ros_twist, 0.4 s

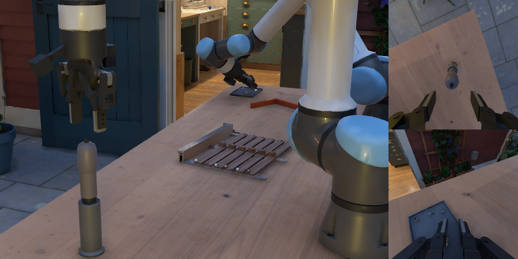R 586 -669 44, -45 -68 -58, -83 55 0, 20. L 511 643 256, 0 0 -100, 92 -39 0, 63. Camera 13 1418 513, 35 -89 -29, -93 -37 1

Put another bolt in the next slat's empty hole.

right_twist: {linear: {x: 0.017, y: 0.011, z: -0.003}, angular: {x: 0.00, y: 0.00, z: -0.01}}
right_gripper: {position: 0.020}
left_twist: {linear: {x: 0.000, y: 0.000, z: 0.000}, angular: {x: 0.00, y: 0.00, z: 0.00}}
left_gripper: {position: 0.063}
